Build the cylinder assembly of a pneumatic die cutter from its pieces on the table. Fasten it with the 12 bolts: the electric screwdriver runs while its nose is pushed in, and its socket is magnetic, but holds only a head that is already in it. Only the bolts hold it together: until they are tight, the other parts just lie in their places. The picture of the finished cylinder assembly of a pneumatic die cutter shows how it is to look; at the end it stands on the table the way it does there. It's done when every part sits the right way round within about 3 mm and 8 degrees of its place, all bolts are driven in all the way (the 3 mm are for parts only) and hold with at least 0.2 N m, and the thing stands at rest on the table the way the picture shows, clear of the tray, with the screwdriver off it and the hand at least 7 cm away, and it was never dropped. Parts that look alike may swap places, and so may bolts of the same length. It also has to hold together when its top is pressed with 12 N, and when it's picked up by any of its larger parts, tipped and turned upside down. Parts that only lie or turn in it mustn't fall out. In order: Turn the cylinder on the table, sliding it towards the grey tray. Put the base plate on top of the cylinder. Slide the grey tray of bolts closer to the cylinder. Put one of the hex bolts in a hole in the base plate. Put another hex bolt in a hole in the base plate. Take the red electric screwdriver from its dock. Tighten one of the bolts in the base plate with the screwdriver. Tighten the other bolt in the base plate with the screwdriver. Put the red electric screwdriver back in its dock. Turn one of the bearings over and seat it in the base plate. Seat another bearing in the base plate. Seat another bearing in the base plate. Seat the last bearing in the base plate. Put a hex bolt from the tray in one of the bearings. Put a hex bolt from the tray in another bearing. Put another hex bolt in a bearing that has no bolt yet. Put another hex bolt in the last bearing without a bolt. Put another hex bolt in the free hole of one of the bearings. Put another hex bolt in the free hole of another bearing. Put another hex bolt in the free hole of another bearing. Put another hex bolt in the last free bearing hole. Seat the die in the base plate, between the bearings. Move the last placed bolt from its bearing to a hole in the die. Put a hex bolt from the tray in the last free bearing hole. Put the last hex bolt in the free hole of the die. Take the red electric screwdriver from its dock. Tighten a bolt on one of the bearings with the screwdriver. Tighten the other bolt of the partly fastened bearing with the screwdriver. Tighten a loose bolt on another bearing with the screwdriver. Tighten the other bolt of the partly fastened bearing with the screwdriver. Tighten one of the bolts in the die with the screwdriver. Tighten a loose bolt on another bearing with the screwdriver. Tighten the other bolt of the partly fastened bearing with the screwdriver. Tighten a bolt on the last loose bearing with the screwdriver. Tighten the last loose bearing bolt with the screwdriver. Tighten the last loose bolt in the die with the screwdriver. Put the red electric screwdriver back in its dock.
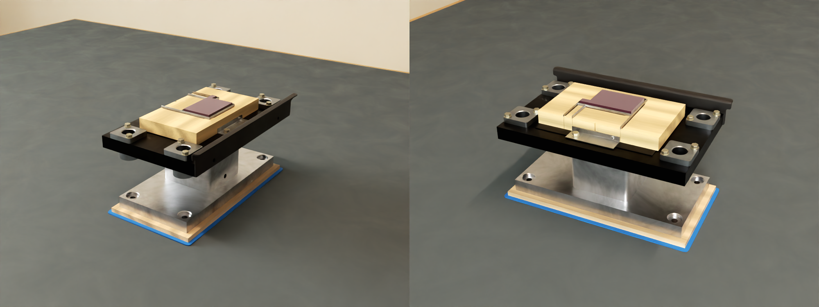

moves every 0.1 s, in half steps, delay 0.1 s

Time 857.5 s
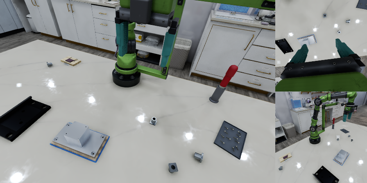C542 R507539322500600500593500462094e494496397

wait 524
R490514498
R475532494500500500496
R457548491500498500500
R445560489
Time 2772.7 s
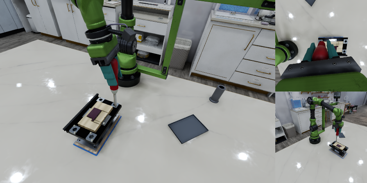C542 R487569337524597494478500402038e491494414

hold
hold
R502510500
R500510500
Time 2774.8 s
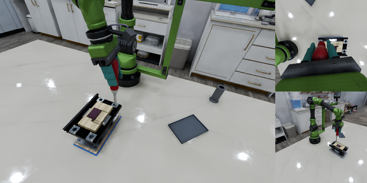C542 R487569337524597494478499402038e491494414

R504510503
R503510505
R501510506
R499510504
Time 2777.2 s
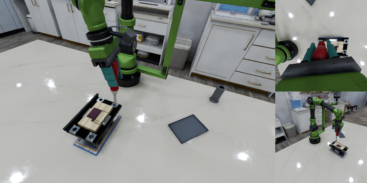C542 R487570337524597495479500402038e491494414

hold
hold
hold
hold
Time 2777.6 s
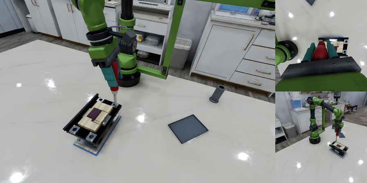C542 R487570337524597495479500402038e491494414

hold
R500508500
R502510500
hold
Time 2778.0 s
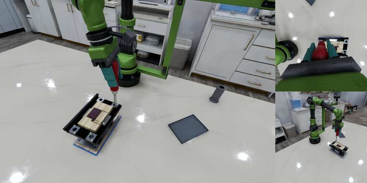C542 R487570337524597495479500402038e491494414

hold
R500508500
hold
R500510500
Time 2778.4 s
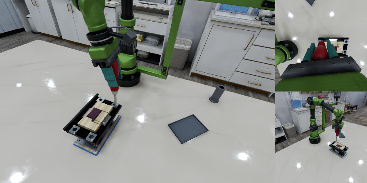C542 R488571337524597495479500402038e491494414

hold
hold
hold
hold
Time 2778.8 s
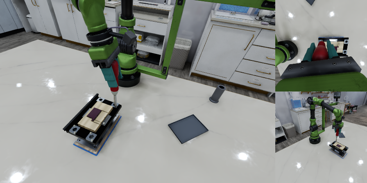C542 R487571337524597495479500402038e491494414

hold
R500510500
hold
hold
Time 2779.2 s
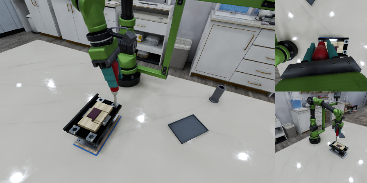C542 R487571337524597495479500402038e491494414

hold
hold
hold
hold
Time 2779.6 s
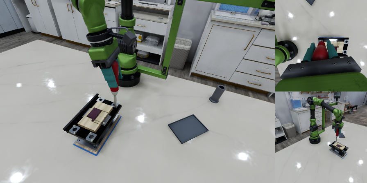C542 R487571337524597495479500402038e491494414

R500510500
hold
hold
hold
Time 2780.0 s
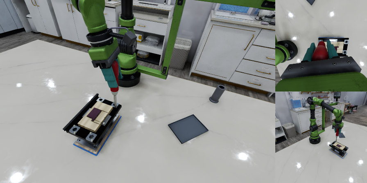C542 R487571337524597495480500402038e491494413

hold
hold
R500508500
hold
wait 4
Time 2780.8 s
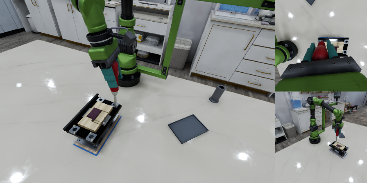C542 R487571337524597495479500402038e491494414

hold
hold
hold
hold
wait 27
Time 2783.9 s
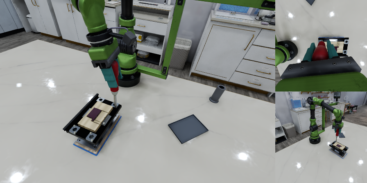C542 R487571337524597494479500402038e491494414

hold
hold
hold
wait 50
R502498500
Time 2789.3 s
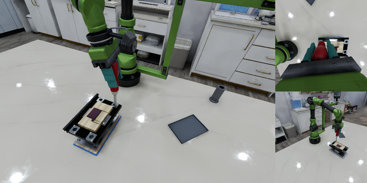C542 R487571337524597494479500402038e491494414

R502478500
R498468487
R488466465
R476476441
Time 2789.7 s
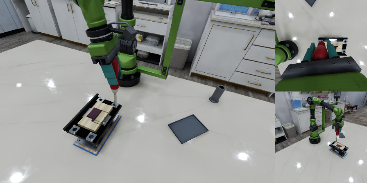C542 R487567336524597494479499402038e491494414

R468488426
R472498428
R477504443
R484508465
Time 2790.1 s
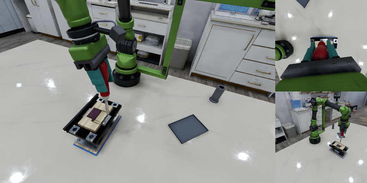C542 R482564322524597495479500402038e486495400

R493512485
R499512496
R500508500
R500504500
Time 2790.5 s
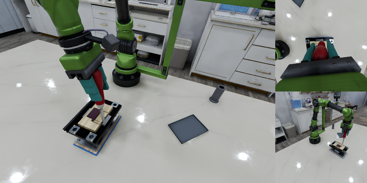C542 R480567317524597494479499402038e484497395

R500502500
hold
hold
hold
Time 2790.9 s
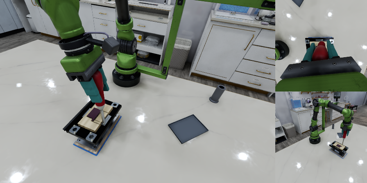C542 R480568317524597494479499402038e484497395

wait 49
R500500500
R500504500
R498508502
R498510502
R500512500
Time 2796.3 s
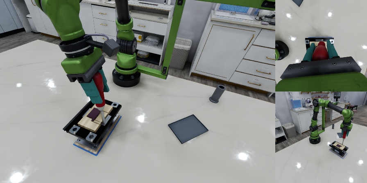C542 R479569318524597494479499402038e484497395

R500514500
R500512500
R500508502
R502508502
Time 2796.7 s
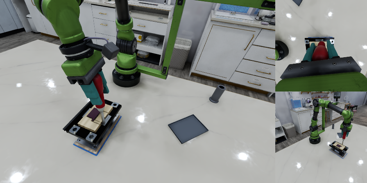C542 R479570318524597495478500402038e483497395

hold
R500508502
R500510500
hold
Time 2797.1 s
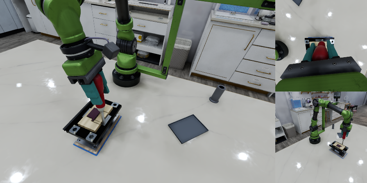C542 R479571318524597494479499402038e484497395

hold
hold
R500510500
hold
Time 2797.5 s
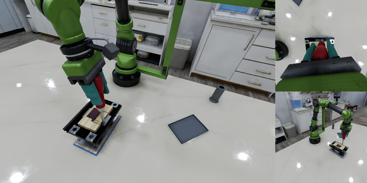C542 R479571318524597494479499402038e484497395

R500510500
hold
hold
hold
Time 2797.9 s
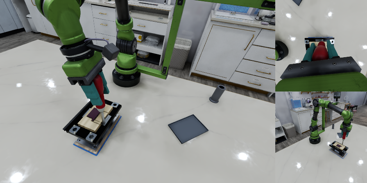C542 R479571318524597494479500402038e484497395

hold
hold
hold
hold
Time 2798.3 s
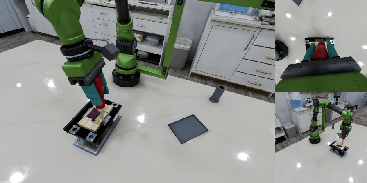C542 R479571318524597494479500402038e484497395

hold
hold
hold
R500510500
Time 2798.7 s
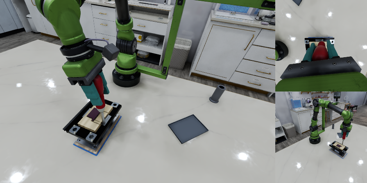C542 R479571318524597494479500402038e484497395

hold
hold
R500510500
hold
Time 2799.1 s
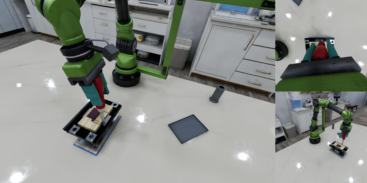C542 R479571318524597494479500402038e483497395

hold
hold
R500510500
hold
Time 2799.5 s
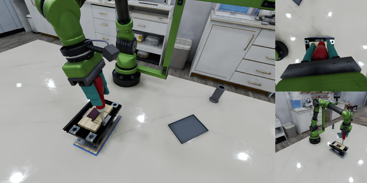C542 R479572318524597494479500402038e483497394

hold
hold
R500510500
hold
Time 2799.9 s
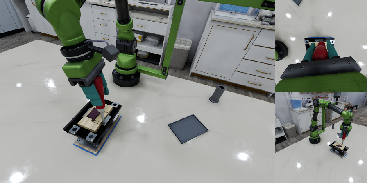C542 R479572318524597494479500402038e483497394

hold
R500510502
hold
R500510500
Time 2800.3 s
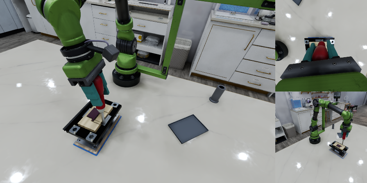C542 R479572318524597494479499402038e483497394

hold
hold
hold
R500510500
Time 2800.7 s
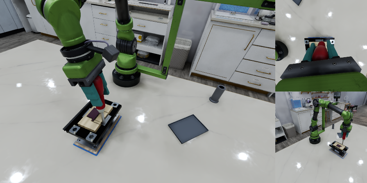C542 R479572318524597494479500402038e483497394

hold
R500510500
hold
hold
